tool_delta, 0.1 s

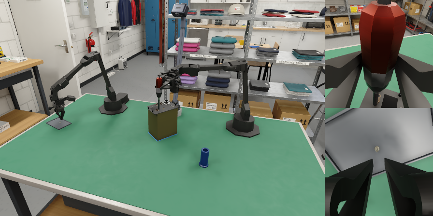R -677 711 1247, 1 100 1, -59 0 81, 14. L -17 421 1073, -63 29 -72, -76 -2 65, 33. Camera 1507, 0 45 89, 100 0 0

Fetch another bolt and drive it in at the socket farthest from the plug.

R500500500500500500499 L500501500500500500490
